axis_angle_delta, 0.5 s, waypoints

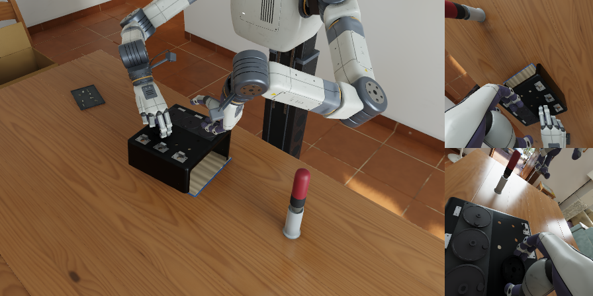R 547 -20 909, -1 2 -100, 34 94 1, 48, tips 15 14 125, 24 77 125, 6 77 125, -10 43 56, -22 42 51. L 558 168 1063, 5 -93 -35, 26 -33 91, 51, tips 15 -14 124, 24 -80 125, 6 -80 125, -10 -40 66, -21 -39 59. Base. Camera 1076 710 1611, -55 -50 -66, -67 74 0

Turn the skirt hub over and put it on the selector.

right position: 0.0 0.0 -0.4; gripper: 3.3; thumb: 0.2 1.3 -0.1; index: -0.1 -0.7 -0.1; middle: 0.0 -0.6 -0.2; ring: 0.0 0.0 0.0; little: 0.0 0.0 0.1
left position: 0.0 0.0 0.0; gripper: 5.2; thumb: 0.0 0.0 0.0; index: 0.0 0.0 0.0; middle: 0.0 0.0 0.0; ring: 0.0 0.0 0.0; little: 0.0 0.0 0.0
